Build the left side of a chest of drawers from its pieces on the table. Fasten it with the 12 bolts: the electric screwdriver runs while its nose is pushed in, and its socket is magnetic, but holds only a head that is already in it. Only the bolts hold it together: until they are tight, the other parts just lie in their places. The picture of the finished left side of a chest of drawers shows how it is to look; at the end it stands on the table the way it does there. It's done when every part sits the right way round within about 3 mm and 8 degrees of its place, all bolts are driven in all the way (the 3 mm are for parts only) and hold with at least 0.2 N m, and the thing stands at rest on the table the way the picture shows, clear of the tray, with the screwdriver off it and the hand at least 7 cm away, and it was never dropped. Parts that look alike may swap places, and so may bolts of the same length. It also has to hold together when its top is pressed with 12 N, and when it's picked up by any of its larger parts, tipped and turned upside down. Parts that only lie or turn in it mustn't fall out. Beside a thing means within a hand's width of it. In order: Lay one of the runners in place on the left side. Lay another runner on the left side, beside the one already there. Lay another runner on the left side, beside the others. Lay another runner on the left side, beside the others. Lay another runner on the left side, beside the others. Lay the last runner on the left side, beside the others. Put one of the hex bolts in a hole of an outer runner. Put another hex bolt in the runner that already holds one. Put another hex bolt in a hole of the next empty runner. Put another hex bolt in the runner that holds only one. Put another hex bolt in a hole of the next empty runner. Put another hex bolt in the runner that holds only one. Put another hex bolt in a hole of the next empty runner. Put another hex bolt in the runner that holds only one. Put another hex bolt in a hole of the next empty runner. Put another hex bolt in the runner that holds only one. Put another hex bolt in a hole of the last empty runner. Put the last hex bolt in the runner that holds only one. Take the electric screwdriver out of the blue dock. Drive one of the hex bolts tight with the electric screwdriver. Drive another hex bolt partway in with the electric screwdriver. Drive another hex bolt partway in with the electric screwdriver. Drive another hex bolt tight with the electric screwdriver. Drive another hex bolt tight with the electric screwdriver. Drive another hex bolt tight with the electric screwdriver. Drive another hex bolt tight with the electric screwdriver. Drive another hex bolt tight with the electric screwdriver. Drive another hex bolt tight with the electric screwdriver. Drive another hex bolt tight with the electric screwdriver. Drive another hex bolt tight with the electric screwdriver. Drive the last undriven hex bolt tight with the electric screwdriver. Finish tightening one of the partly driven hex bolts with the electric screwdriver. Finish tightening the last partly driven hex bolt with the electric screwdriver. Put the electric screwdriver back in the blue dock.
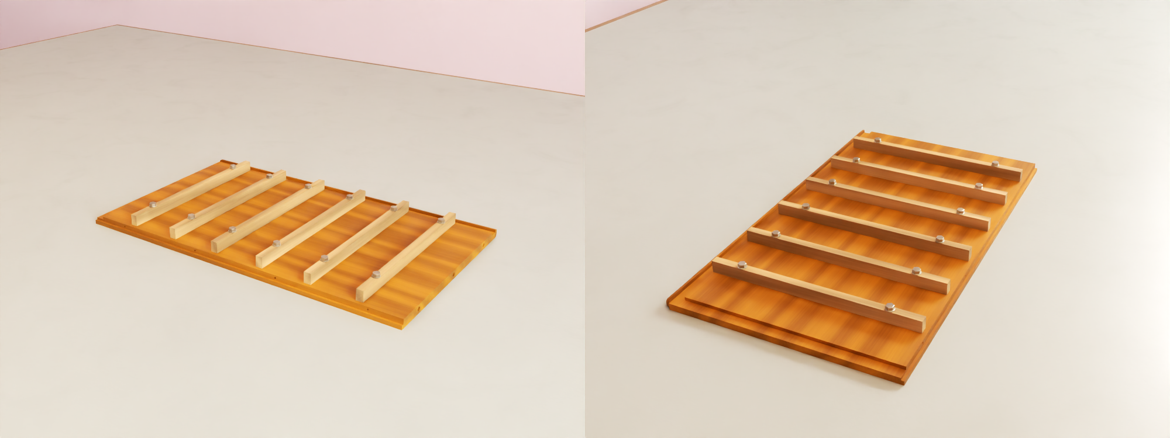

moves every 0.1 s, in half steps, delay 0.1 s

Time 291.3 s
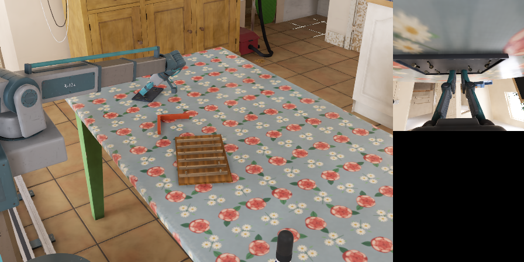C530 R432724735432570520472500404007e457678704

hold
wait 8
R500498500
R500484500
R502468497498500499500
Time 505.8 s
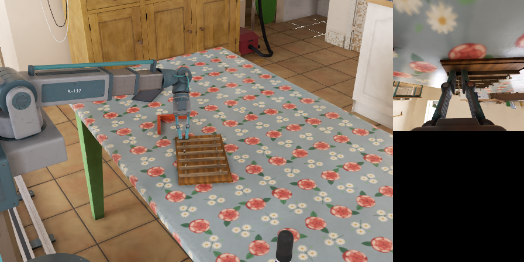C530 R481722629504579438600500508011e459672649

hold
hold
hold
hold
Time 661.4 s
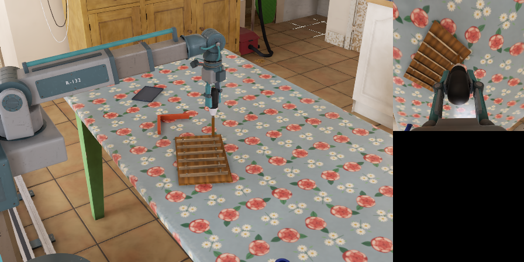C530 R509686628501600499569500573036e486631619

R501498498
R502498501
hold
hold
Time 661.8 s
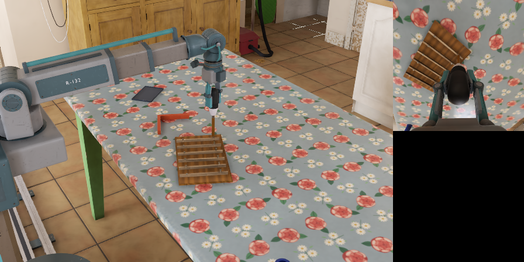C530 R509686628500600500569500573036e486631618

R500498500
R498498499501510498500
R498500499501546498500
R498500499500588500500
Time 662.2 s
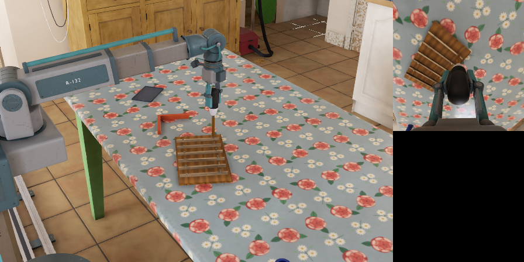C530 R509686628501600500571500570036e486631619

R500498500500616500500
R500498500499628502500
R500498500500632500500
R500498500500624500500
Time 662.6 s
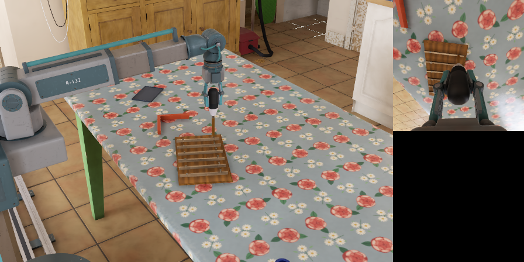C530 R509686628500600499599500514036e486631618

R500498500500586500500
R500498500500536500500
R500498500500470500500
R500498500500418500500
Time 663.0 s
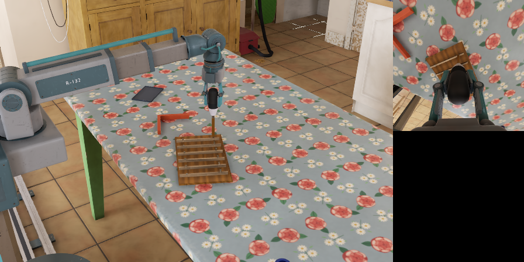C530 R509686628500600500596500471036e486631619

R500498500501386498500
R499498502501372498500
R498498499501368498500
R500498500500376500500
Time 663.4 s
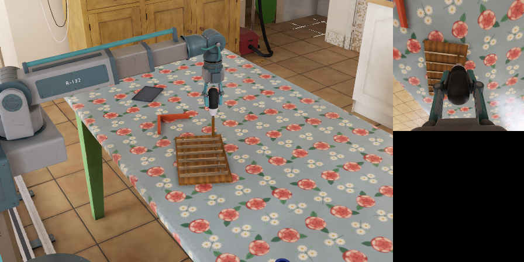C530 R509686628500600500595500533036e486631618

R500498500500414500500
R500498500500454500500
hold
hold
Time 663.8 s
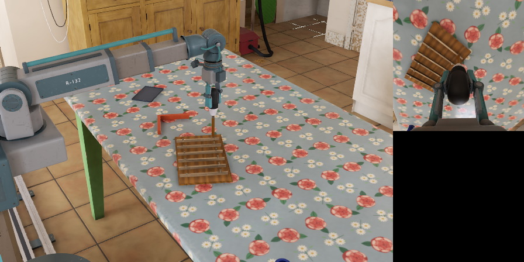C530 R509686628501600500570500572036e486631618

hold
hold
hold
hold
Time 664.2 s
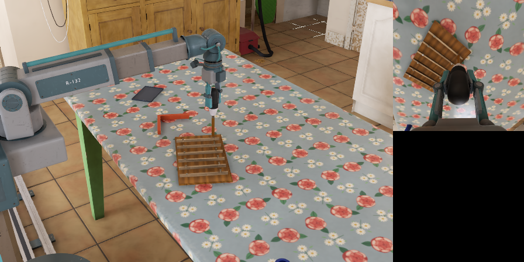C530 R509686628501600500569500572036e486631618

hold
R498498499
hold
hold
R500500500
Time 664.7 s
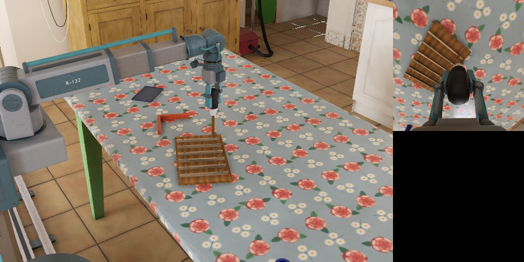C530 R509686628501600500569500572036e486631618

R500504500
R500506500
R499508502
hold
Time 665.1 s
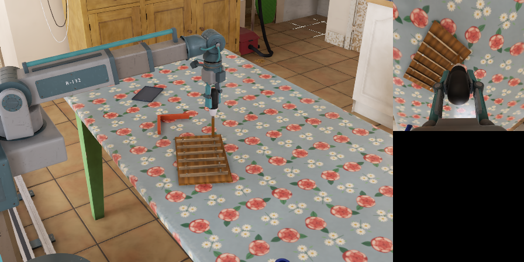C530 R509686628501600500569500572036e486631618

R500508503
hold
hold
R500506500
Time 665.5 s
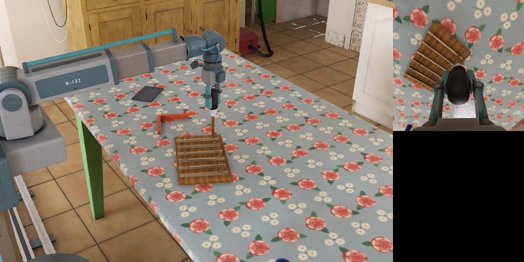C530 R509687628501600499569500572036e486632619

hold
R500508500
hold
hold
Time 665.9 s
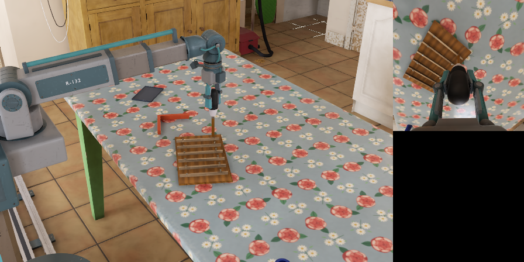C530 R509687628501600499569500572036e486632619

hold
hold
hold
hold
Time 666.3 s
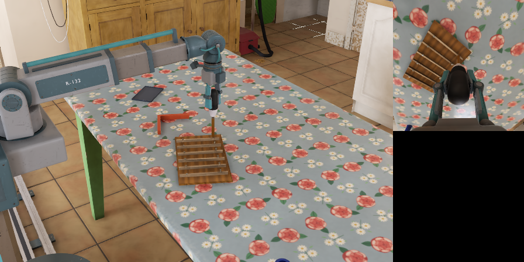C530 R509687628501600499569500572036e486632619

hold
R500508500
hold
hold
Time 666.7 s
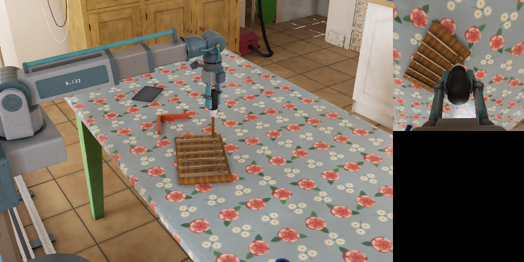C530 R509687628501600499569500572036e486632619

hold
hold
hold
hold
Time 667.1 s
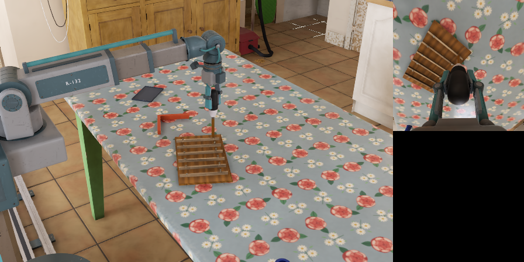C530 R509687628501600500569500572036e486632619

hold
hold
hold
R500506500
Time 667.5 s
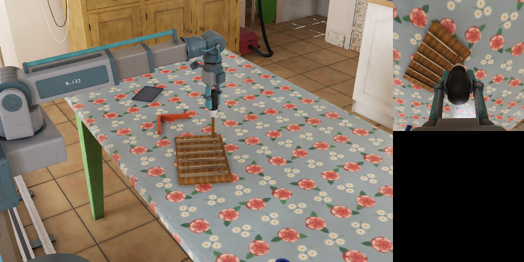C530 R509687628501600500569500572036e486632619

hold
hold
R500506500
hold
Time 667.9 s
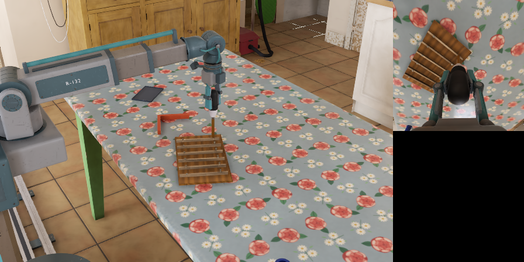C530 R509687628501600500569500572036e486632619

hold
hold
hold
hold
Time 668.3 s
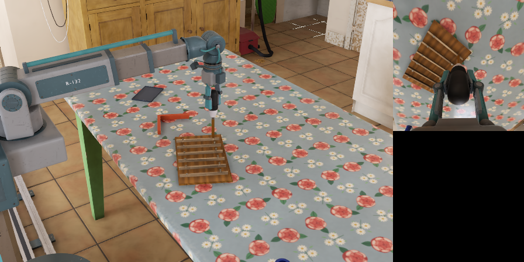C530 R509688628501600500569500572036e486632619

hold
R500506500
R500508500
R500510500
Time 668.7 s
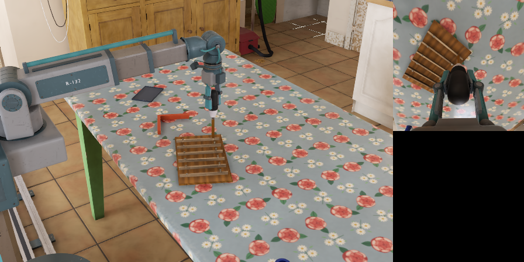C530 R509688628501600500569500572036e486632618

hold
R499510502
R499510502
R499512502
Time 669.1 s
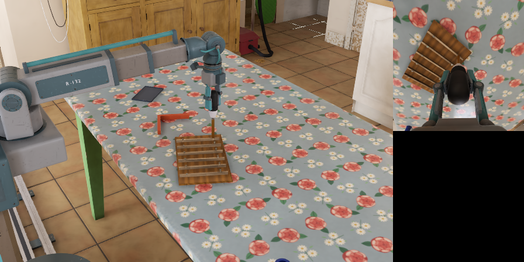C530 R509688628501600500569500572036e486633619

R500512500
R500512500
R500514500
R499516502
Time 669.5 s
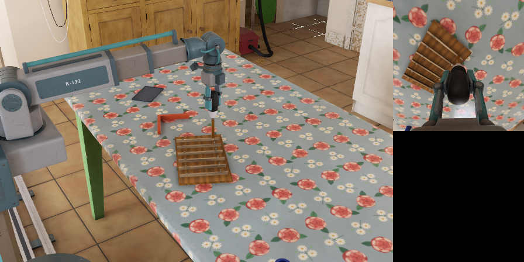C530 R509688628501600500569500572036e486633619

R499518502
R500518500
R500520500
hold
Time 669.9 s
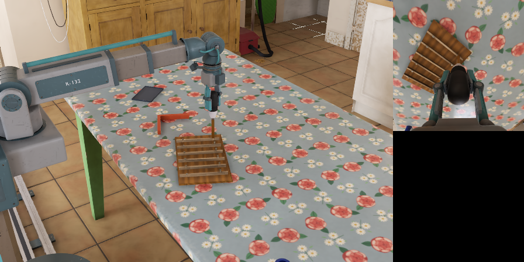C530 R509689628501600499569499572036e486633619

hold
hold
hold
hold
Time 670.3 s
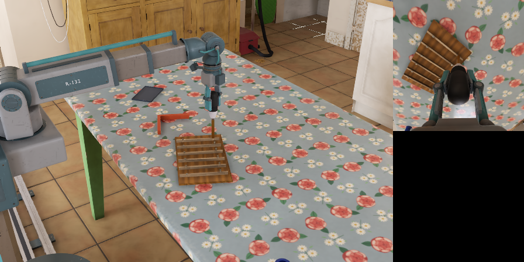C530 R509689628501600500569499572036e486633619

hold
hold
hold
hold
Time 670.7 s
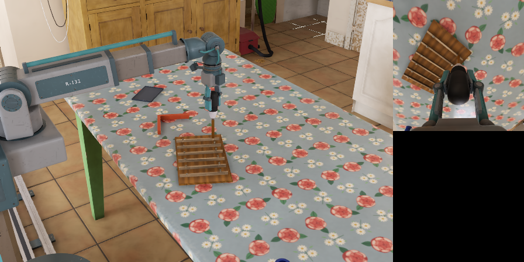C530 R509689628501600500569499572036e486633619

hold
hold
hold
hold
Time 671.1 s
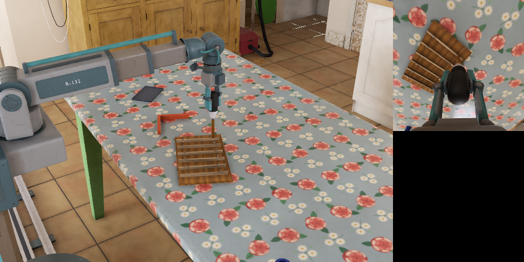C530 R509689628501600500569499572036e486633619

hold
hold
hold
hold
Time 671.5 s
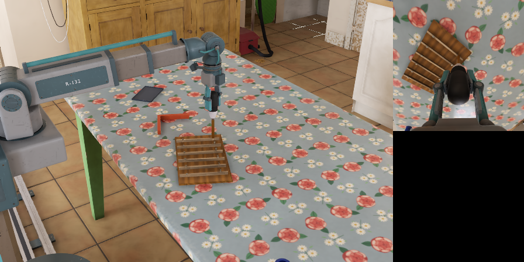C530 R509689628501600500569499572036e486633619

hold
hold
hold
hold
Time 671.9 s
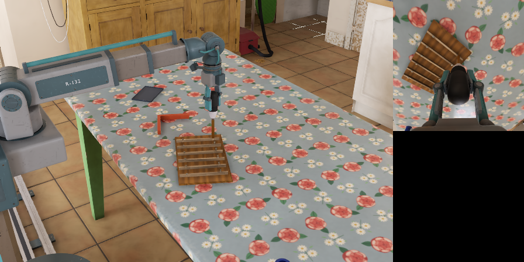C530 R509689628501600500569499572036e486633619

hold
hold
hold
hold
hold
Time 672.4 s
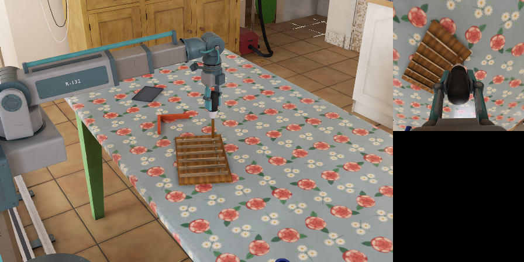C530 R509689628501600500569499572036e486633619

hold
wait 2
R502514501
R502506501
R501500498500500503500
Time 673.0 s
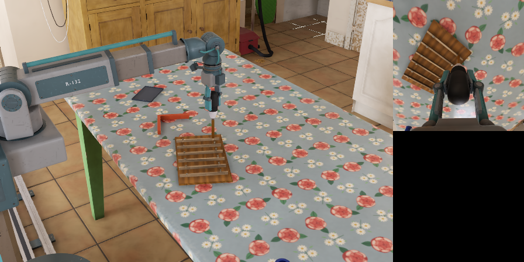C530 R509689628501600500569500572036e486633619

R502498497503500502500
R503498492508500503500
R506502487511500505500
R509502480517500507500
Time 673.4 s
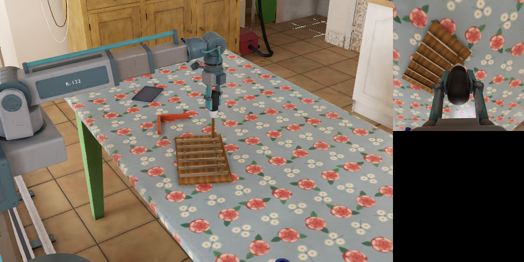C530 R510688627500600502569499572036e486633617

R511504474522500511500
R513506468526500511500
R513508465531500512500
R514510463531500512500
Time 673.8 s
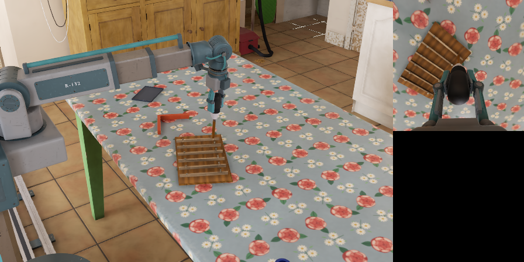C530 R512688623494599514569494572036e491633608

R515512462532500513500
R515512464530500514500
R515512469526500511500
R510506475520500509500
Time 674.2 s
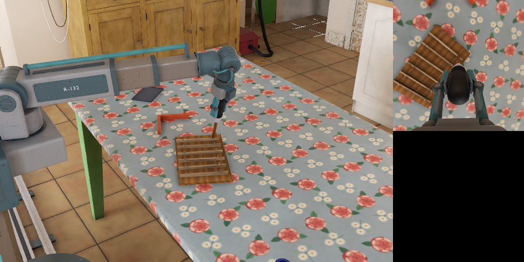C530 R514690616487594532570486570036e496637595

R507500483515498506500
R504482491506500502500
R501462498495500497500
R499452504483500493500
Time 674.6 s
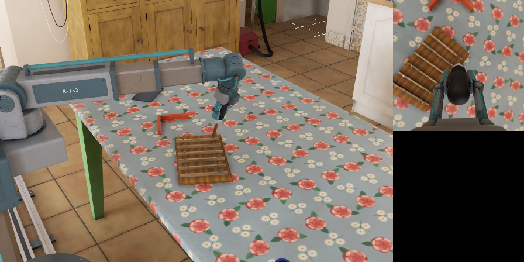C530 R515689614484591539570483569036e500639587

R498456506474500489500
R496466509466500486500
R495476511464500485500
R494484513466500486500
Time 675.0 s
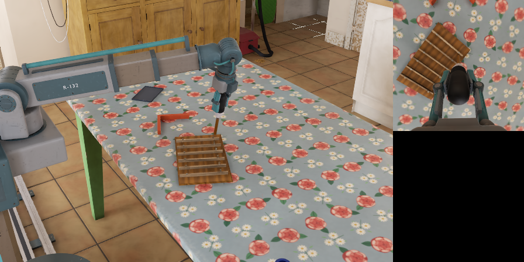C530 R515682615490597524569489571036e497630594

R498492510468500487500
R497498508471500489500
R497504508477500491500
R495510507483500493500
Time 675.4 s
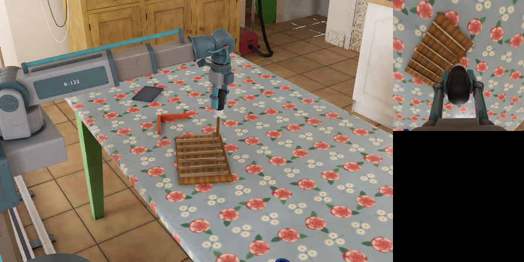C530 R514681616498600506569497572036e492627605

R497516505489500495500
R499516502
hold
hold
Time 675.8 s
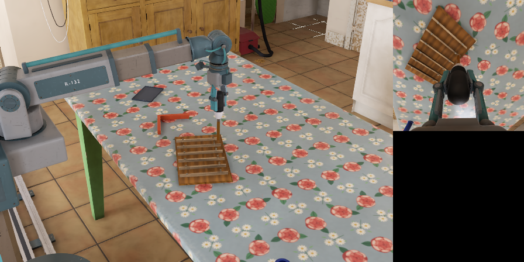C530 R514684617500600500569500572036e490629609

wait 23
R498498499
R491500499
R482502497
R478502497
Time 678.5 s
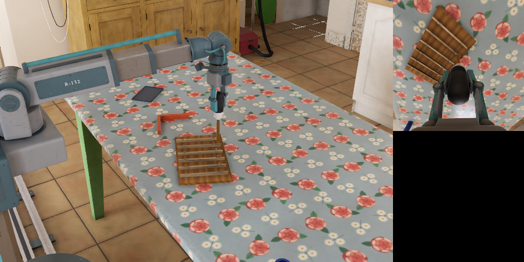C530 R513684617500600500569500572036e490629609

R480502498
R487500498
R494500498
hold
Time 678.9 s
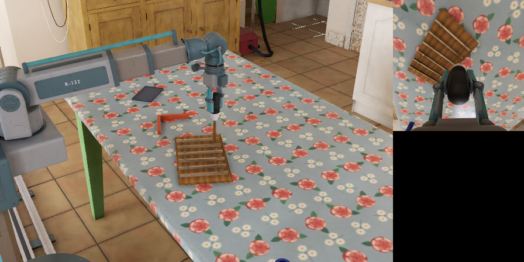C530 R510685617501600500569500573036e487630609

R498500499
R498502499
R500504500500502500500
R500502500500534500500
R499502502500576500500
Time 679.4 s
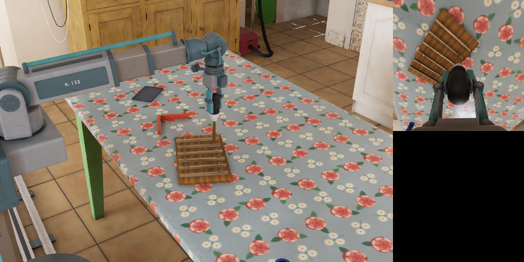C530 R510685616501600500569500572036e486630608

R499502502499610502500
R499502502499626502500
R500502500499630502500
R500502500499630502500
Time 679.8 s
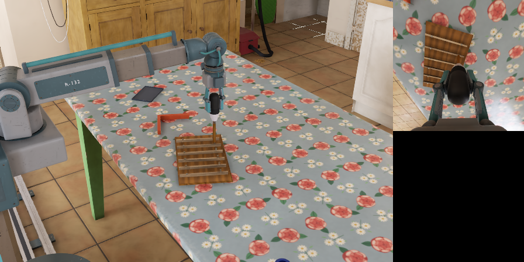C530 R510685617500600500596500529036e486631609

R501502498499600502500
R501502498499556502500
R501502498500490500500
R501502498500432500500
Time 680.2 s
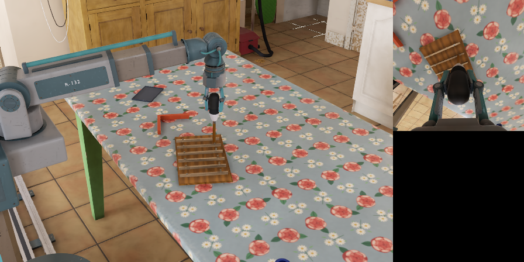C530 R510685616499600500595501470036e486631609

R500502500501392498500
R500502500501372498500
R500502500501366498500
R500502500501368498500
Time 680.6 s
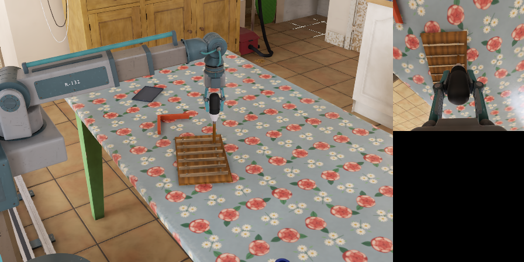C530 R510685616500600500599500517036e486631608

R500502500500400500500
R500502500500440500500
hold
hold
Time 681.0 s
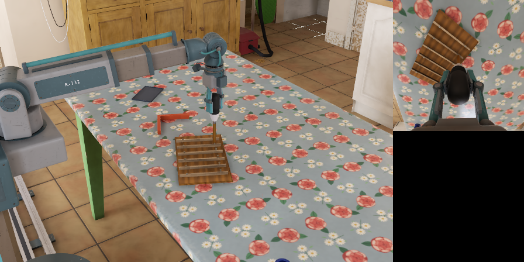C530 R510685616501600500572500570036e486631608

hold
hold
hold
hold
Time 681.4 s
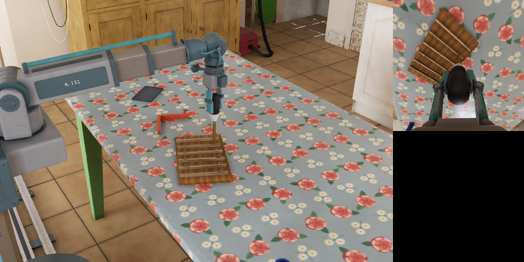C530 R510685616501600500569500572036e486631608

R499500502
hold
R502500501
R502500501
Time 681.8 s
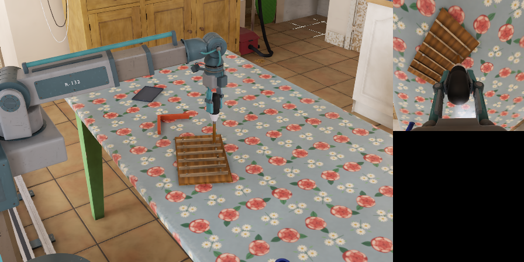C530 R510685616501600500569500573036e486631609

R500502503
R499502502
R497502500
hold
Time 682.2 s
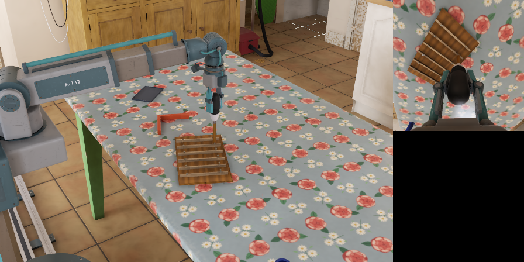C530 R510685617501600499569500573036e486631609

R497502498
R500502497
hold
R501500498
